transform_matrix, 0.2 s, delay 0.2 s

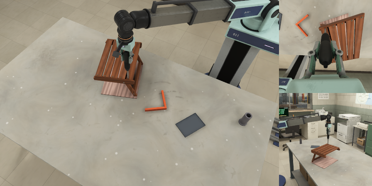R 759 -488 355, 0 0 -100, 12 -99 0, 30. Base. Camera 1379 -60 1177, -48 -27 -83, -50 87 0
matrix: 0.993 0.120 -0.003 0.759 0.120 -0.993 -0.004 -0.488 -0.003 0.003 -1.000 0.355; gripper: 0.030
base: 0.000 0.000 0.000

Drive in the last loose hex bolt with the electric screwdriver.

matrix: 0.993 0.120 -0.004 0.759 0.120 -0.993 -0.003 -0.488 -0.004 0.002 -1.000 0.350; gripper: 0.019
